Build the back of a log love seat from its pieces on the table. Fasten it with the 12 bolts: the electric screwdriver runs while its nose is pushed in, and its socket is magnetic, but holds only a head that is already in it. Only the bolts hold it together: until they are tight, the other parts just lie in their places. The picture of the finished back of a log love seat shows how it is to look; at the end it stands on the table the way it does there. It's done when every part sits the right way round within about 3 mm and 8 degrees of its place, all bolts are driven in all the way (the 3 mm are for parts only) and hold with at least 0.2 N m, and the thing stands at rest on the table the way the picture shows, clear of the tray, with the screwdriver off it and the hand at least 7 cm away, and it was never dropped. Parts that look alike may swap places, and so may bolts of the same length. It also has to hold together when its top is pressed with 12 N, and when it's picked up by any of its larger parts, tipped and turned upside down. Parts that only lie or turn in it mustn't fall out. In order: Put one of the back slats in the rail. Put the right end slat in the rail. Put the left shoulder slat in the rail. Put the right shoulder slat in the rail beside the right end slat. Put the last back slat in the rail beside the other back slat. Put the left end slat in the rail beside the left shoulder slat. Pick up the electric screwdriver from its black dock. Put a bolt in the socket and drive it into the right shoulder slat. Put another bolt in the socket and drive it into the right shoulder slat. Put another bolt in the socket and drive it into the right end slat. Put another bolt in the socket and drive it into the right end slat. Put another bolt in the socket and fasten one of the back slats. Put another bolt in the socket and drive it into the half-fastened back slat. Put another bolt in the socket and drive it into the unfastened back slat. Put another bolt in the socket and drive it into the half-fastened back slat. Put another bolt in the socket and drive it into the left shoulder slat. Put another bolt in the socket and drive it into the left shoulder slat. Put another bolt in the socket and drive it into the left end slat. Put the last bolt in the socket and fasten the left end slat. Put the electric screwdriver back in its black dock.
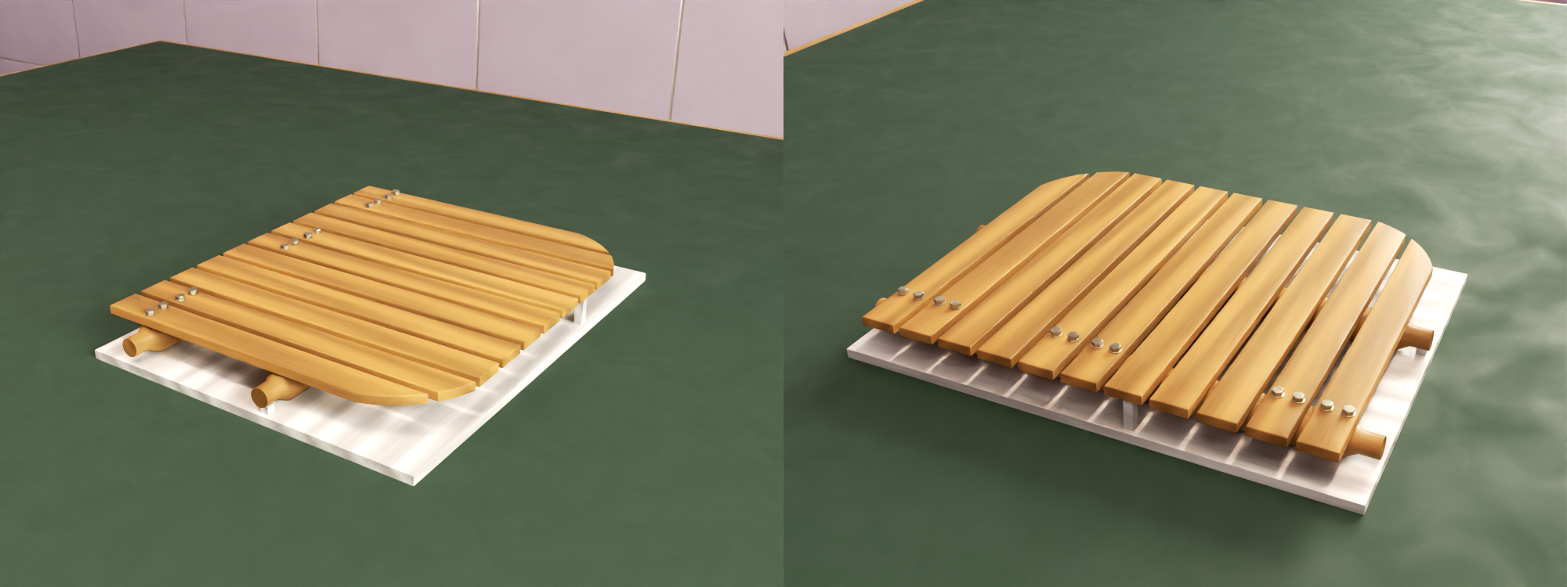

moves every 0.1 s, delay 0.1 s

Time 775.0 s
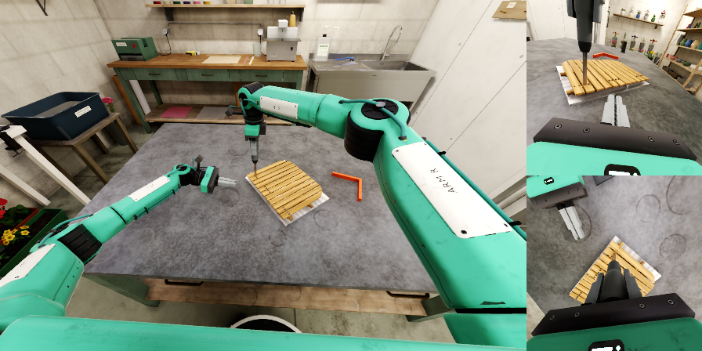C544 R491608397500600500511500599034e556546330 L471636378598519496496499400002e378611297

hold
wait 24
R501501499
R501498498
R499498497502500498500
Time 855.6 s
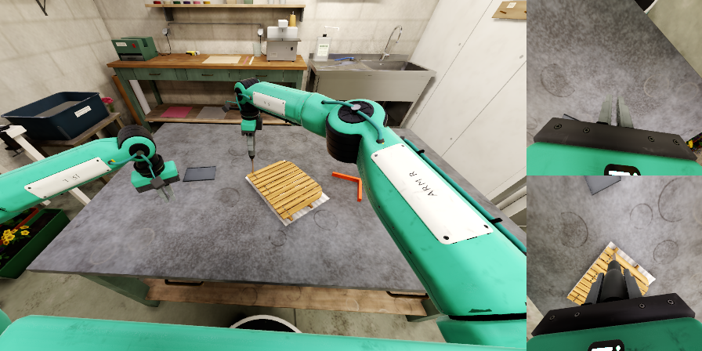C544 R487606402500600500511500599034e545546328 L423616341501600500412501453010e351572282

R501503499
R501503499
hold
R501503498
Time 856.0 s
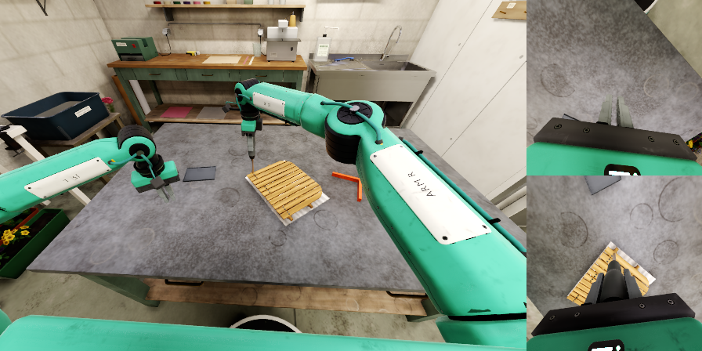C544 R487607402500600500511500599034e545546329 L423616341501600500412501453010e351572283

hold
hold
R501503499
hold
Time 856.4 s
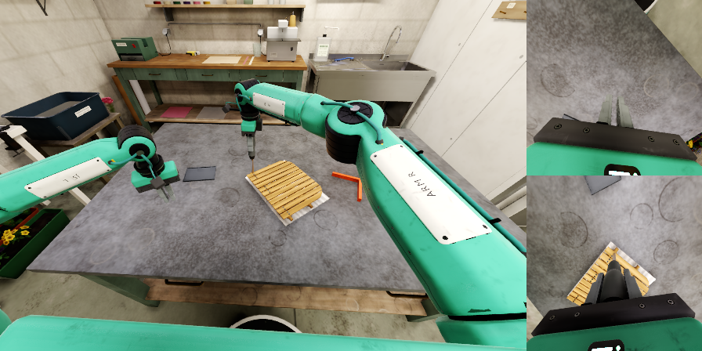C544 R487607402500600500511500599034e545546329 L423616341501600500412501453010e351572283

hold
hold
hold
hold
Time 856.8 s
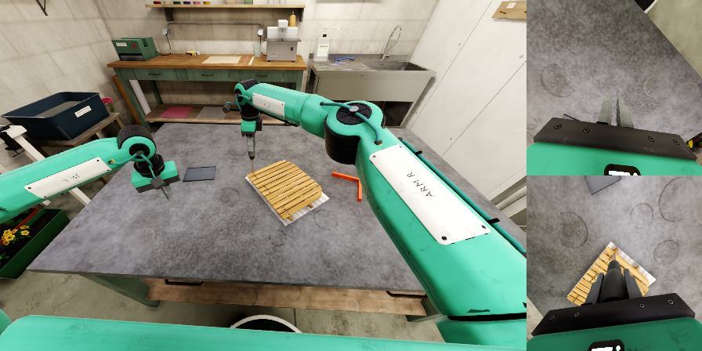C544 R487607402500600500511500599034e545547329 L423616341501600500412501453010e351572283

R502503498
hold
R502503499
R501503499
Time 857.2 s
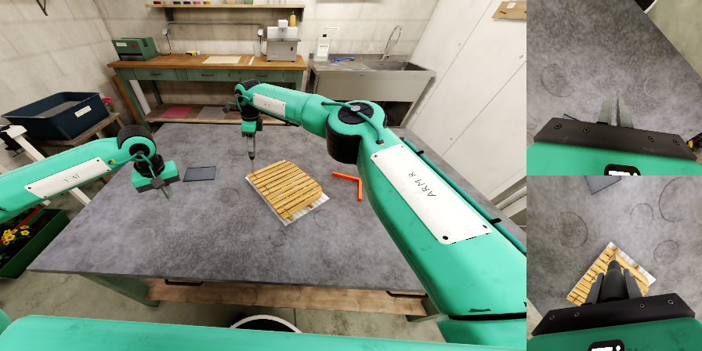C544 R487607402500600500511500599034e545547329 L423616341501600500412501453010e351572283

hold
hold
hold
hold
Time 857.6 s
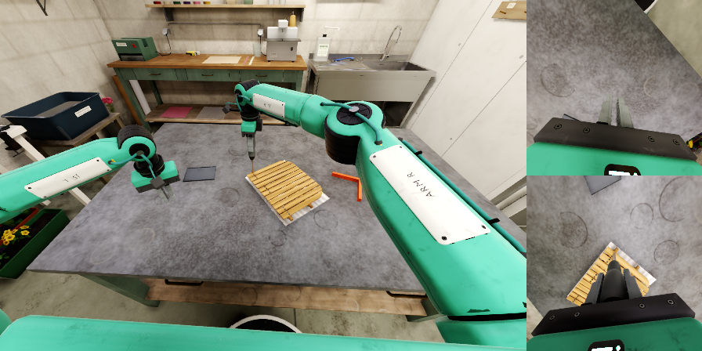C544 R487607402500600500511500599034e545547329 L423616341501600500412501453010e351572283

R502503499
hold
R501503499
R501503498
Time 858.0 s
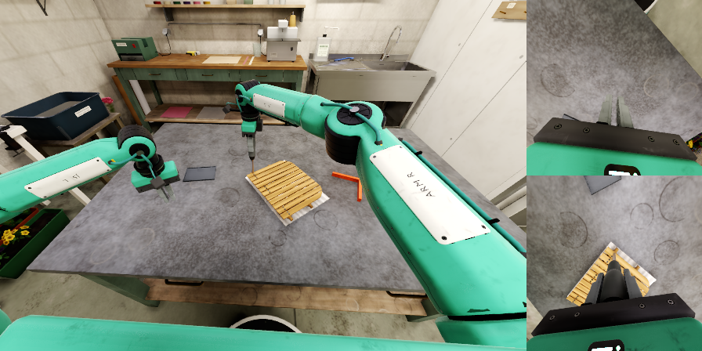C544 R487607403500600500511500599034e545547329 L423616341501600500412501453010e351572283

hold
hold
R502503499
hold
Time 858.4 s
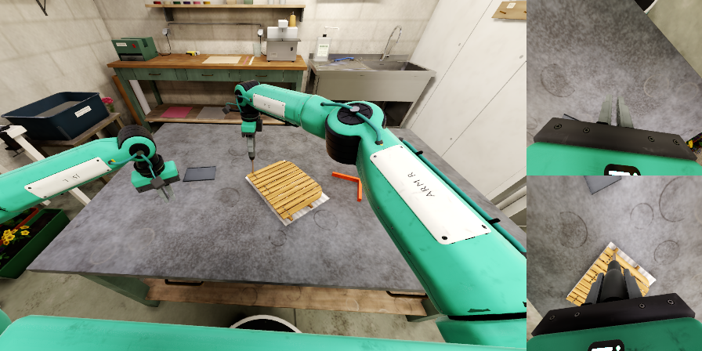C544 R487608402500600500511500599034e545547329 L423616341501600500412501453010e351572283

R501504499
hold
hold
R501503498
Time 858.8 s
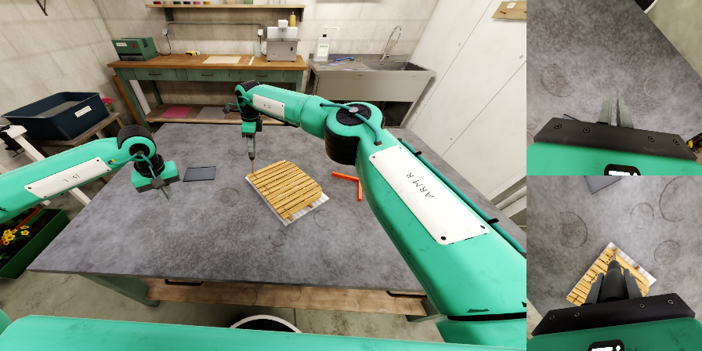C544 R487608403500600500511500599034e545547329 L423616341501600500412501453010e351572283

hold
R502503498
hold
hold
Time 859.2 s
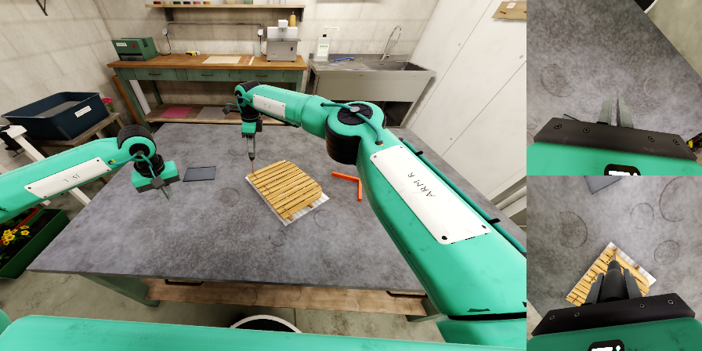C544 R487608402500600501511500599034e545547329 L423616341501600500412501453010e351572283

hold
R501503499
hold
hold
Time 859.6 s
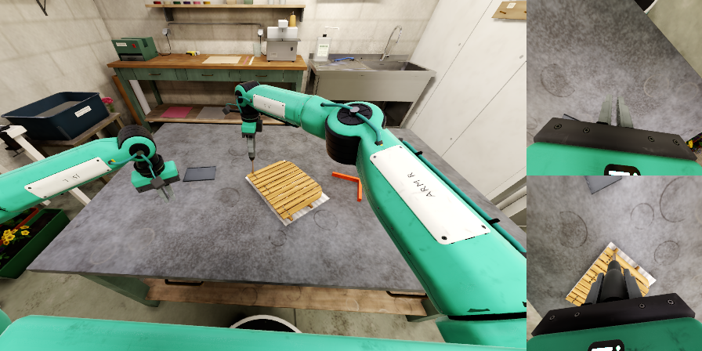C544 R487608402500600500510500600034e545547329 L423616341501600500412501453010e351572283

hold
hold
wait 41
R502501498
R502498498
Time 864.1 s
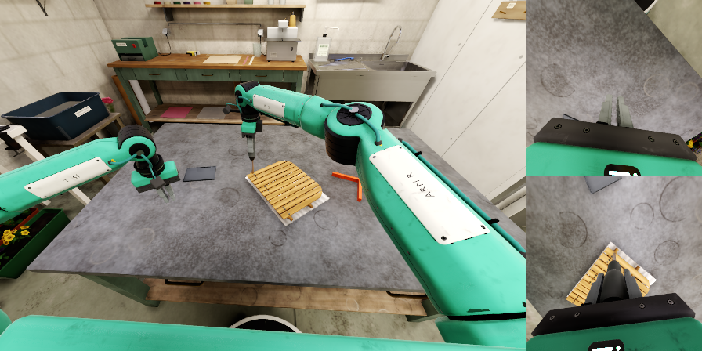C544 R487608402500600500511500599034e545547329 L423616341501600500412501453010e351572283

R504497497502500501500
R505499494504500502500
R508500490507500504500
R511500487510500506500e546483500
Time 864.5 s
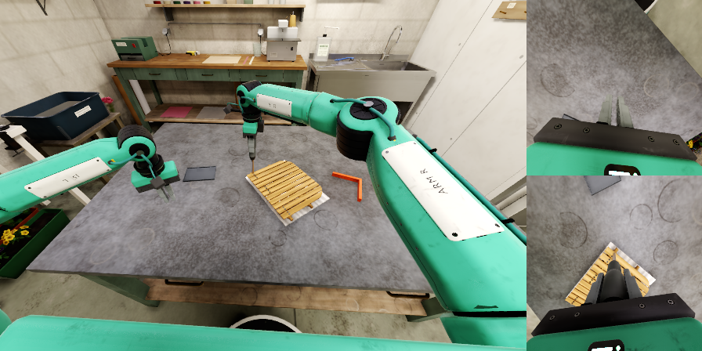C544 R488607401497600504511496599034e551545329 L423616341501600500412501453010e351572282

R512501485512500508500
R512503485512501507500
R511504485512501507500
R511505485511500507500
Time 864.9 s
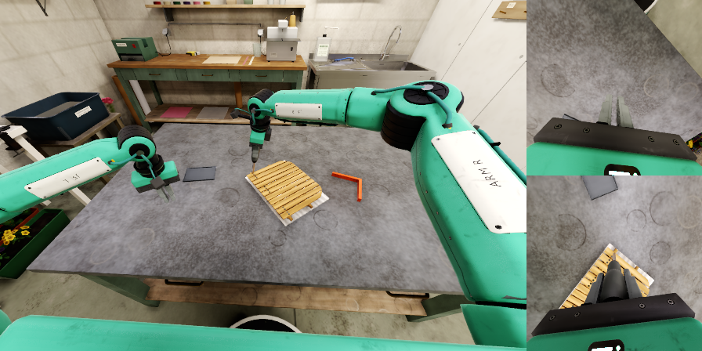C544 R492608395486597521512480597034e571538329 L423617341501600500412501453010e351572283

R509504488509500506500
R507502491507500504500
R504500494
R503497497501500500500
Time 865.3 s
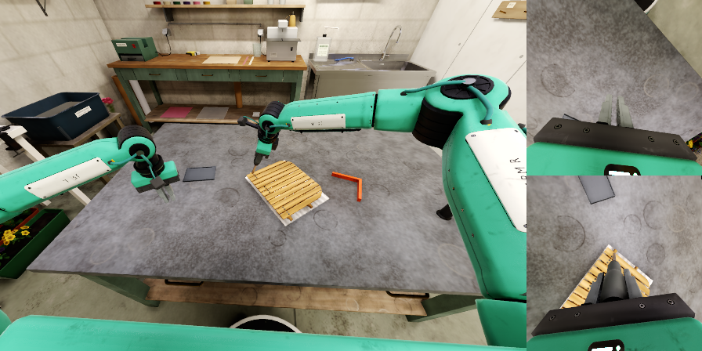C544 R495610390477591534514469594034e584535326 L423617341501600500412501453010e351572282

R502491498
R502484499 L501498498500500501500
R503476503496501497500 L501498498
R503471508489501493500
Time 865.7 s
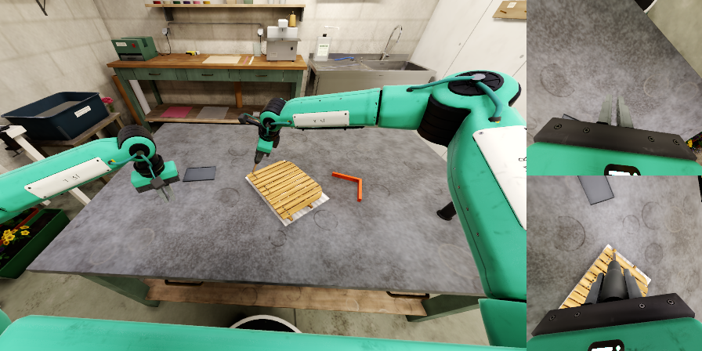C544 R496606390478592533514470594034e585533325 L423616340500600500412500453010e351572282

R502470512484500489500
R501473513482500488500
R501477512485500490500
R502481510489500493500
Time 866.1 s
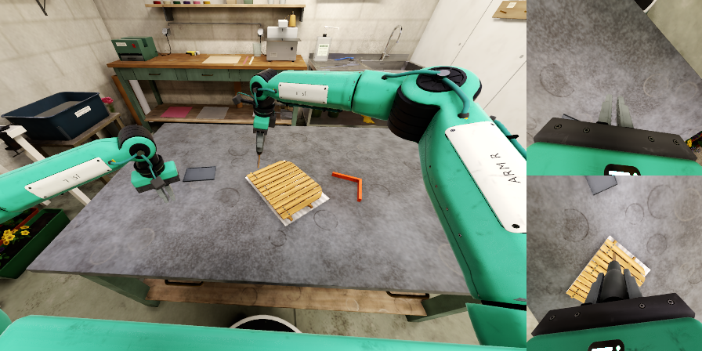C544 R496595396493599510512491599034e572532327 L423617340500600500412500453010e351572282

R503485508493500495500
R503489506496500497500
R502494503498500499500 L501499499
hold
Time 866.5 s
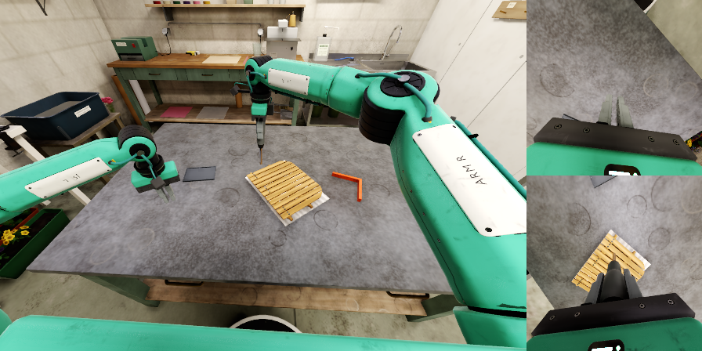C544 R497590399500600501511499599034e558534327 L423617340500600500412500453010e351572282

hold
hold
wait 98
R501494498
R501486498
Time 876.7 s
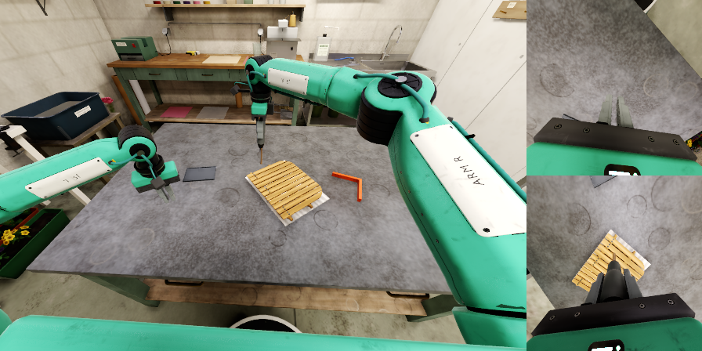C544 R497590400500600500511500599034e557534327 L423617340500600500412500453010e351572282

R508479496
R523475491
R539476487
R549483485e547483492
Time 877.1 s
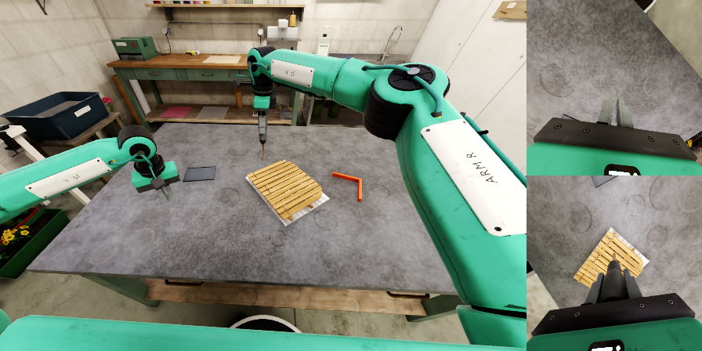C544 R501583398500600501511499599034e562530326 L423617340500600500412500453010e352572282

R554491484
R556495483
R556497483
R554498483
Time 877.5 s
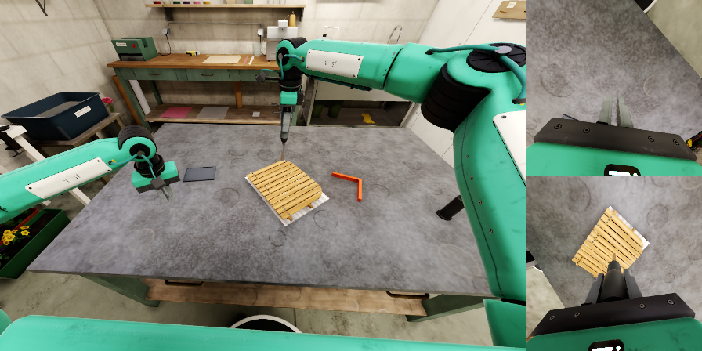C544 R522579393500600501511499599034e585524322 L423617341500600500412500453010e351572282

R553499483
R554499483e541499481
R554499484
R554497485
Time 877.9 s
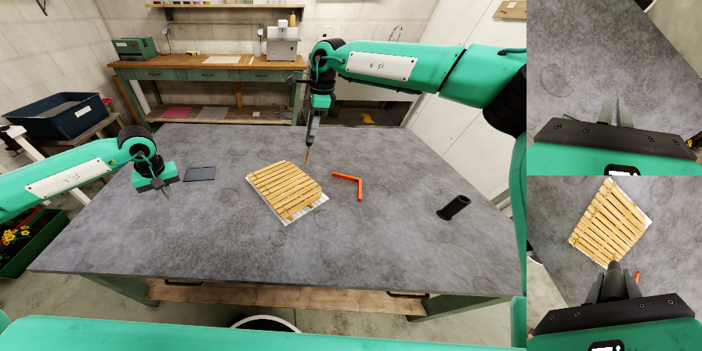C544 R544579386500600501511499599034e605523314 L423617341500600500412500453010e351572282

R553497485
R554497485e533502477
R554497485
R554496485
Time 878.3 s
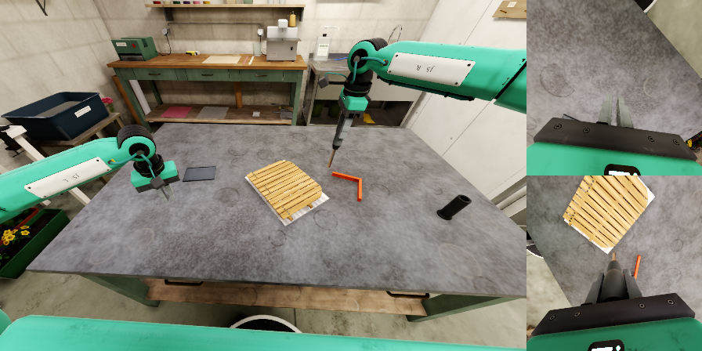C544 R567578381500600501511500599034e621523304 L423616341500600500412500453010e351572282

R555497485
R555497485
R553497485e523506477
R553497485
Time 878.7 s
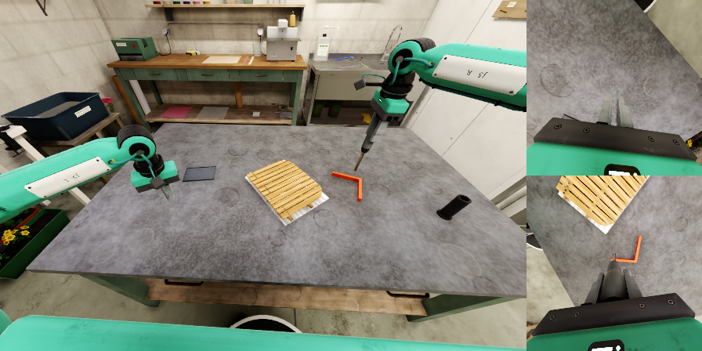C544 R590578375500600501511499599034e635527293 L423616341500600500412500453010e351572283

R552497486
R553498486
R553498485e516507478
R554498483
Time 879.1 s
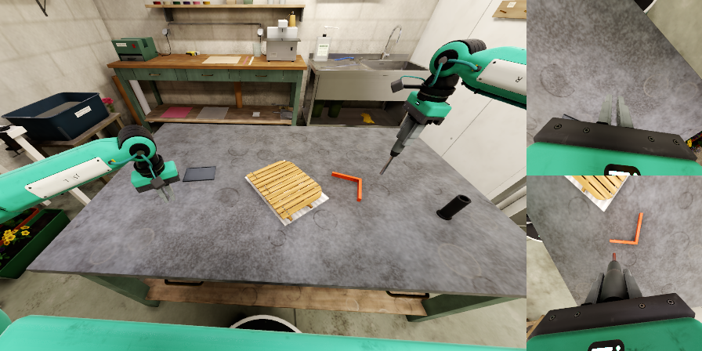C544 R612578370500600500511500599034e644530282 L423616341500600500412500453010e351572283

R552497483
R552496483
R551496484
R551496485e507504486
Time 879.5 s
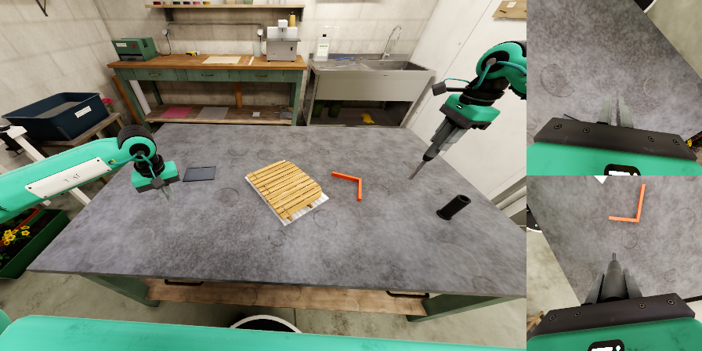C544 R635577364500600500511500599034e651534272 L423616341500600500412500453010e350572283

R552496486500500499500
R552496485
R551497485
R552497484
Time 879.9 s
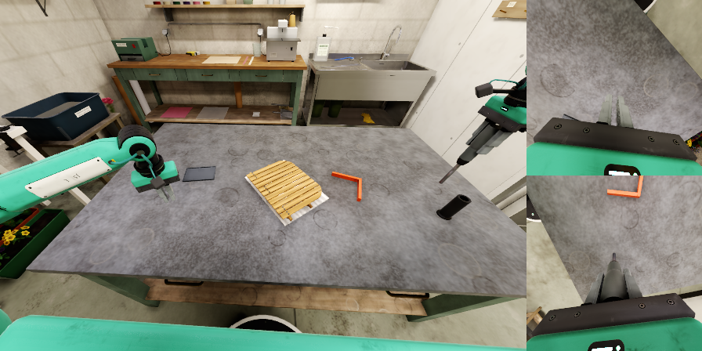C544 R657576358500600500511500599034e654537265 L423616341500600500412500453010e350572283

R548498485
R540500487e500500499
R529503491
R516506495
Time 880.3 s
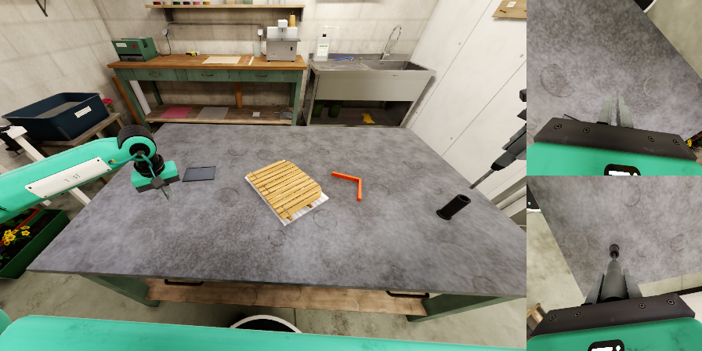C544 R680577352500600500511500599034e656539262 L422616341500600500412500453010e350572283

R506507497
hold
R499498499
hold
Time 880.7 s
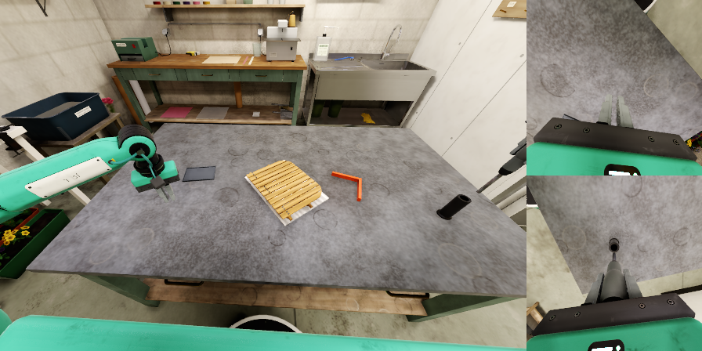C544 R683580351500600500511500599034e656540262 L422616341500600500412500453010e350572283

hold
hold
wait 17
R496502499
R494509500
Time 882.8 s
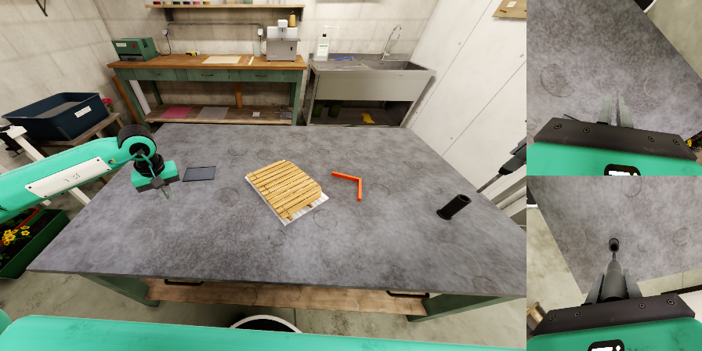C544 R683580351500600500511500599034e656540262 L422616341500600500412500453010e350572283

R492518500
R492525500
R493531500
R494533500
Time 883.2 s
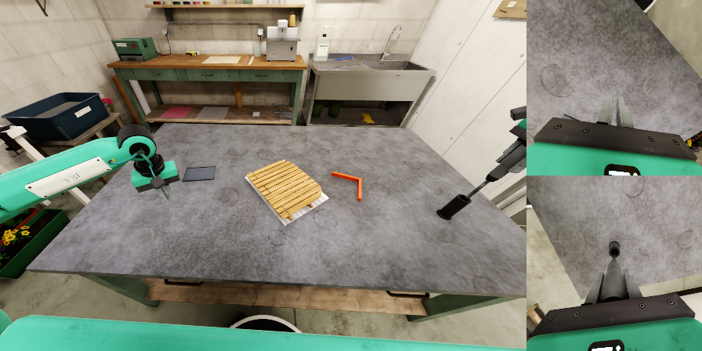C544 R680589352501600500511500599034e657543261 L422616341500600500412500453010e350572283

R496534499
R498533498e501506502
R499527498
R499518499
